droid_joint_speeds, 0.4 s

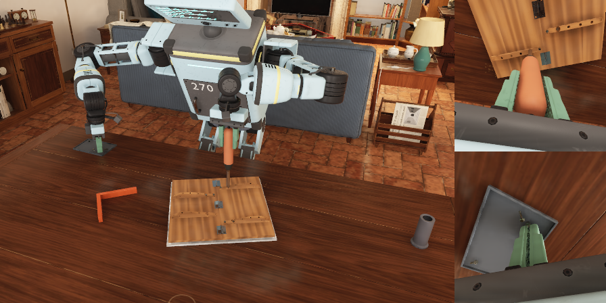R joints 90 81 -83 124 -109 75 -85, 377 -399 15, 3 -4 -100, 76 65 0, 2. L joints 125 45 -89 115 -84 93 71, 456 186 193, 1 0 -100, 0 -100 0, 32. Torso joints 378. Base. Camera 1484 552 784, -82 -29 -50, -34 94 1

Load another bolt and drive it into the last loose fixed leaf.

[0.01, 0.01, 0.01, 0.01, 0.01, 0.01, 0.00, 1.00, 0.01, 0.00, 0.01, 0.00, 0.01, 0.01, 0.00, 1.00, 0.000, 0.000, 0.000, 0.000]
